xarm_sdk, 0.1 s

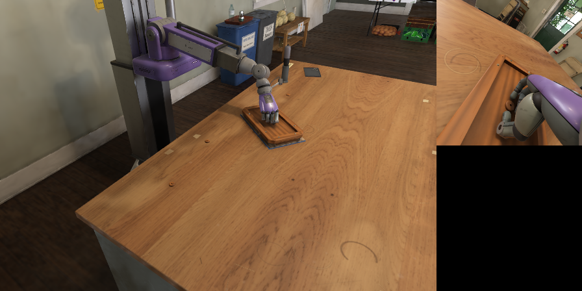R 707 -39 22, 3 8 -100, 71 -70 -3, 13, tips 17 25 104, 18 70 104, 6 36 87, -9 31 78, -19 32 70. Base. Camera 1160 -1100 698, -47 67 -58, 82 57 -2
arm.set_servo_cartesian([707.4, -38.7, 22.1, -178.3, -4.4, 45.4])
arm.set_gripper_position(120)
arm.move_thumb(17.0, 24.9, 104.1)
arm.move_index(17.7, 69.5, 104.2)
arm.move_middle(6.0, 36.5, 86.7)
arm.move_ring(-9.1, 31.4, 78.1)
arm.move_little(-18.5, 32.0, 70.1)
base.move(0.0, 0.0, 0.0)

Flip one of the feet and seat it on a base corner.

arm.set_servo_cartesian([706.3, -38.0, 18.6, -177.9, -4.2, 45.3])
arm.set_gripper_position(86)
arm.move_thumb(17.0, 28.6, 102.6)
arm.move_index(17.6, 66.9, 103.8)
arm.move_middle(6.0, 36.0, 84.7)
arm.move_ring(-8.6, 30.9, 75.8)
arm.move_little(-17.5, 32.0, 69.0)
base.move(0.0, -0.1, 0.0)
